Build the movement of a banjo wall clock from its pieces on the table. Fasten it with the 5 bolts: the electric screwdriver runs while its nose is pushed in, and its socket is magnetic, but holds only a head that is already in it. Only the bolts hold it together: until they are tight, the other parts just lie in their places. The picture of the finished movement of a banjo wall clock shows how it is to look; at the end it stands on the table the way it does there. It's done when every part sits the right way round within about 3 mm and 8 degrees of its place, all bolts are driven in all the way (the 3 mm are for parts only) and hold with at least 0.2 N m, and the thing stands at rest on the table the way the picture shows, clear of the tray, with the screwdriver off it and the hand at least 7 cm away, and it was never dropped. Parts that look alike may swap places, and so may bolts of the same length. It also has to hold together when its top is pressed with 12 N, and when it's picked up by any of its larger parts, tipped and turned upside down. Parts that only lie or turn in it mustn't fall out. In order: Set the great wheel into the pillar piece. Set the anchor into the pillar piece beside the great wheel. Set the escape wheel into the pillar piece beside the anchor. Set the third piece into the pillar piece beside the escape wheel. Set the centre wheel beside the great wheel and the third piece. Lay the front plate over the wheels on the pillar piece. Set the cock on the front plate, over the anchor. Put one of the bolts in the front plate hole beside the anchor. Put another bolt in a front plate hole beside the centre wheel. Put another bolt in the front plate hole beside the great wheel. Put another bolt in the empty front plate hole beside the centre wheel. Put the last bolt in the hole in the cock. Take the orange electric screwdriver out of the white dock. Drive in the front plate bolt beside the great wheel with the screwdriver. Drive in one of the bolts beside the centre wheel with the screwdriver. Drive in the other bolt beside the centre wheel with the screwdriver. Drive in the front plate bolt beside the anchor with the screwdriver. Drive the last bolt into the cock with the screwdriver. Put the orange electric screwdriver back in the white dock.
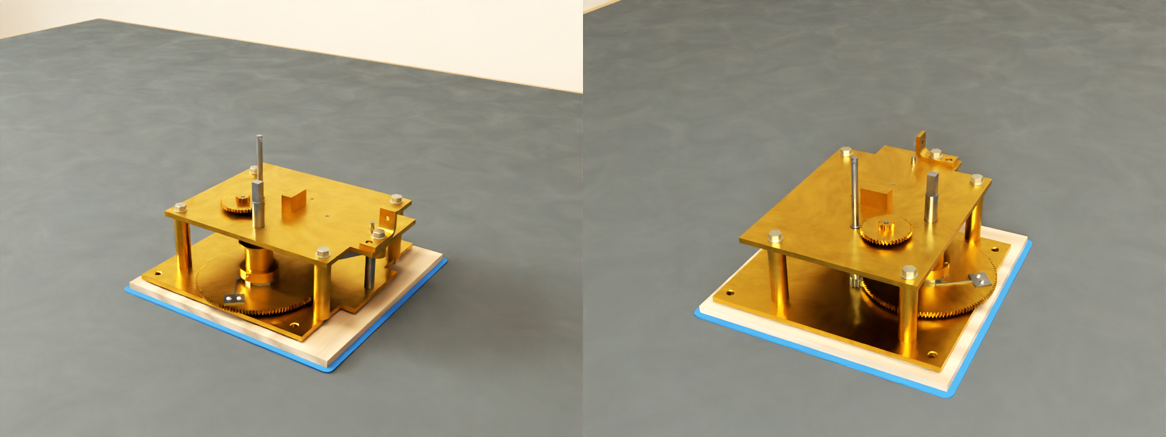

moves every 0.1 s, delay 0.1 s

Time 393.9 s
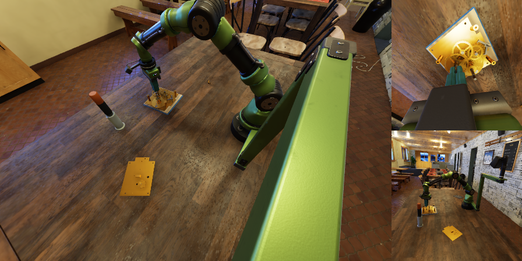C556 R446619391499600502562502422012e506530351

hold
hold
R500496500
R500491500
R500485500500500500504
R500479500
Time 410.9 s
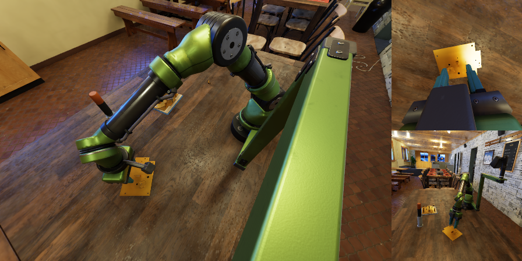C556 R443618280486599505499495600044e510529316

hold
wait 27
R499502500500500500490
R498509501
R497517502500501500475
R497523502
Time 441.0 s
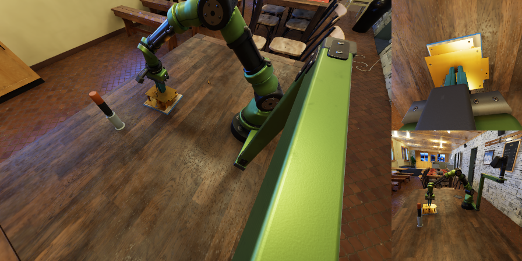C556 R455619390501599515589506454008e512524347

R501504500
R501502500
R501502500
R501503501
R501504501
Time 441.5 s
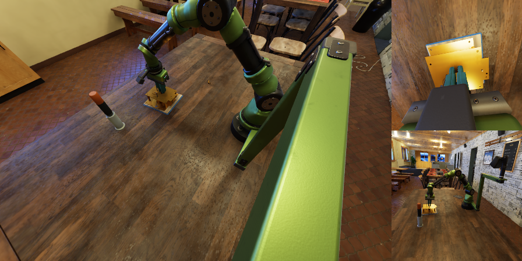C556 R455620391501599515589506454008e511524347

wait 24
R501502500
R501501499501499501500
R500500498501499502500
hold
R500500499500499501500
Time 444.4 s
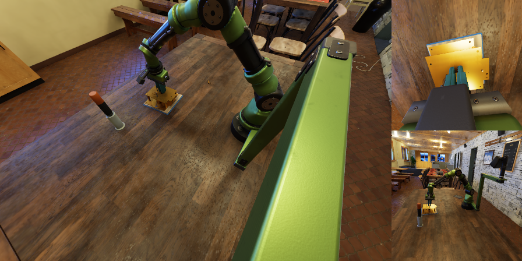C556 R455620390500599516589508455008e512523347

hold
R500500500
R500500501
R501500502
hold
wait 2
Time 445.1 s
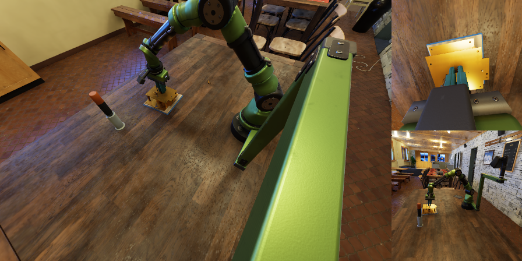C556 R455620391499599516589508455008e512523347

hold
hold
hold
hold
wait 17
R500499502
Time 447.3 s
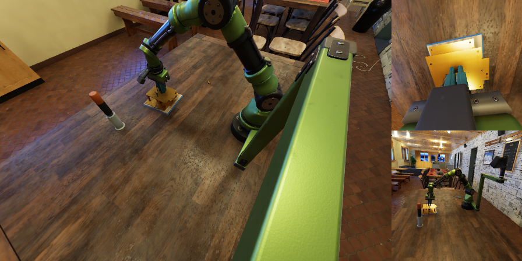C556 R455620391499599515589508455008e512523347

R500500502501499501500
R500500502
R500499502501499501500
R500499502501499501500
hold
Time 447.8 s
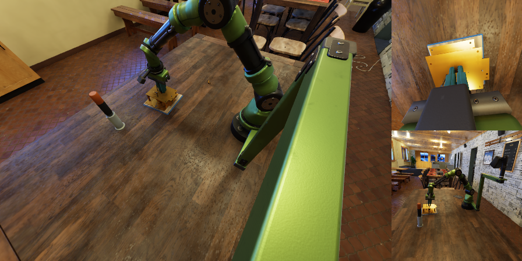C556 R455620391499599516589508455008e513523347

R500500502501499501500
hold
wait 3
Re498501495
hold
hold
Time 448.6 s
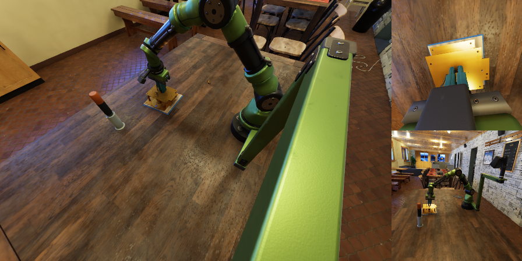C556 R455620391498599516589509456008e512523347

hold
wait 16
R500502501
R500503501
R500504501
hold
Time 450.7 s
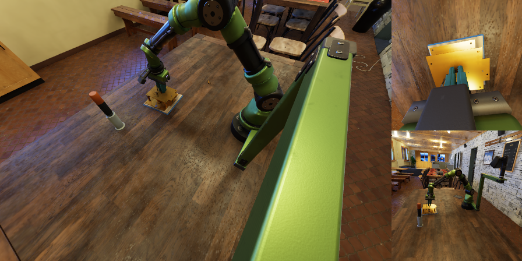C556 R455620391498599516589509456008e512523346

R500503501
hold
R500504501
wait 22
R500503500500500499500
R500502500
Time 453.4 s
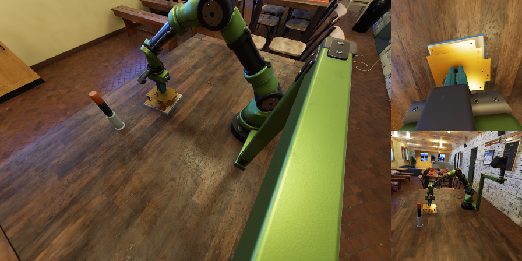C556 R455621391498599516589509456008e512524346

R499501499499500498500
R499500499499500498500
R498499498499500498500
R498499498499500498500
R498499498
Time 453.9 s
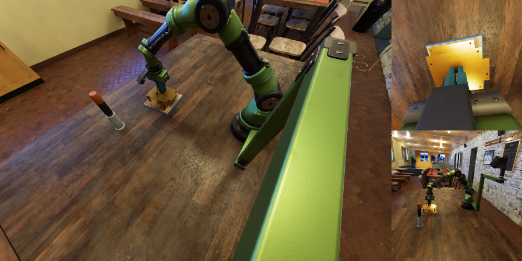C556 R455621391503599514590504456008e510525347

hold
hold
hold
hold
hold
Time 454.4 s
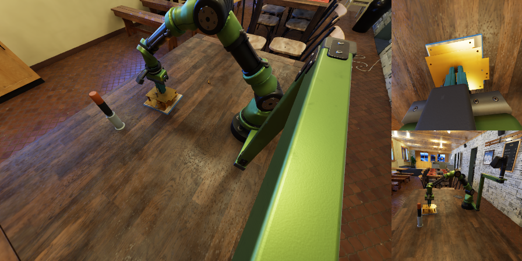C556 R454621391504599514590503456008e510526347

hold
hold
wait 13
R500499499
hold
R500499499499501500500
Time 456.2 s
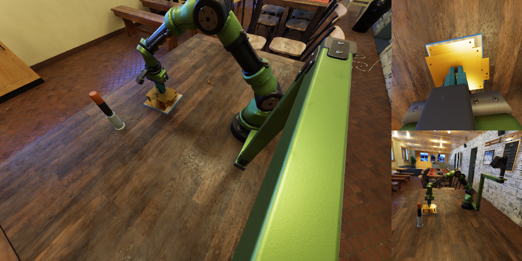C556 R454621391504599514590503456008e510526347

R500499500499501499500
hold
hold
R500499500
hold
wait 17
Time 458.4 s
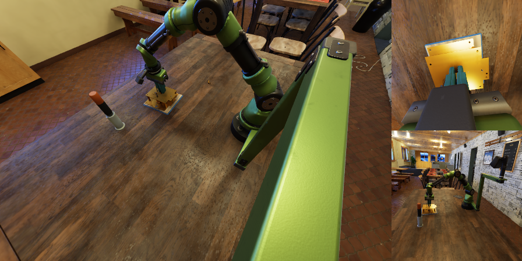C556 R454621391505599513589502455008e509526347

hold
hold
hold
hold
R500499500500499499500
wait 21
R500500500
R500501500
R500502500
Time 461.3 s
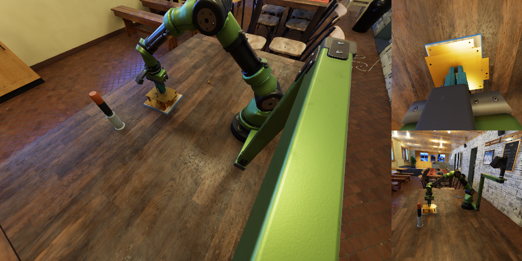C556 R454621391506599513590501456008e509526347

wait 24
R500503500500500500514
R500503500500500500507
hold
hold
hold
hold
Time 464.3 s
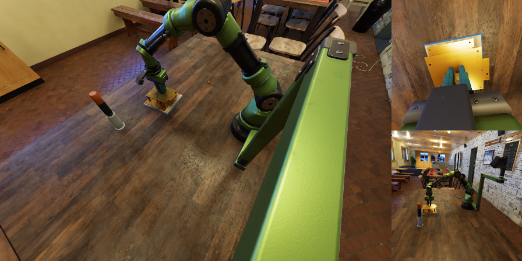C556 R454621391506599513590501456015e509527347

hold
R500496499
R500489498
R499482497
R499478497
R500475499
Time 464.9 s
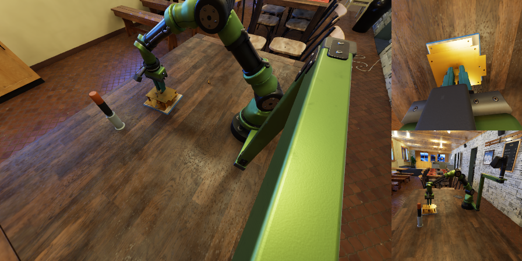C556 R454616390506599513590501456015e510525346

R500473501
R500476501
R500483501
R499490501
hold
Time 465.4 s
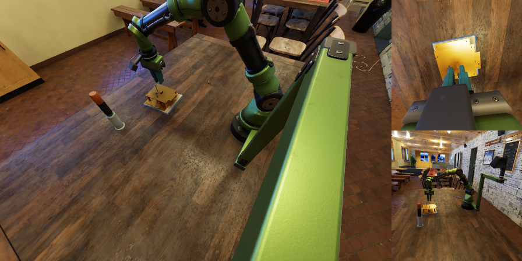C556 R454604390505599513590501456015e514521346

R500500500
hold
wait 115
R503498503499502502500
R508495508498504504500
R516495515497507506500
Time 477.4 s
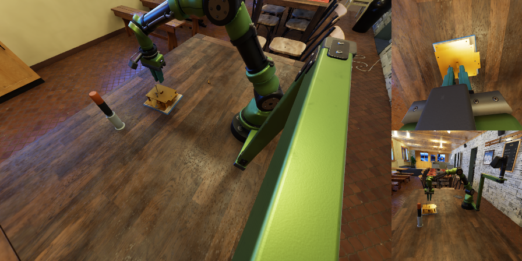C556 R455603391504599512589502454015e515521346

R523497519496510508500
R529499522495512510500
R533501525494513511500
R533502524494514511500
R531503522495514511500
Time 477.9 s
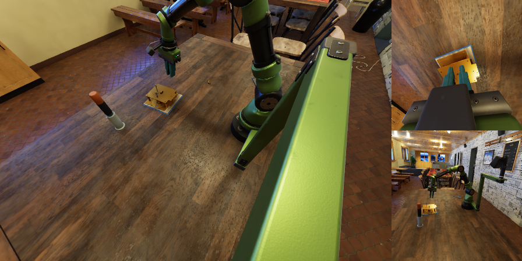C556 R467603401491599505578510439015e526514351

R531505520495513511500
R531506519495513512503
R532507516494513512500
R534508514494513511518
R535508513495513511500
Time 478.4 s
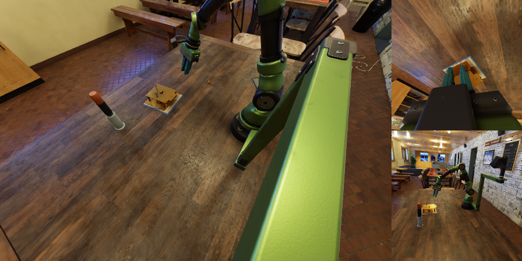C556 R486606412468595499555518418025e538510356

R534508512495513512512
R534508510495513512500
R535508508495513512500
R534508507495513512500
R532508508496513513500
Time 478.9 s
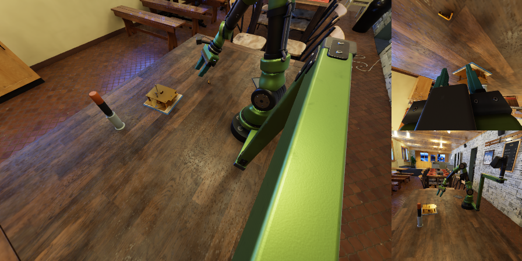C556 R505610418447585501529519406044e546509361

R530507506496512513500
R530507504496512513500
R529507502496512513500
R529509502496512513500
R527510501496512513500
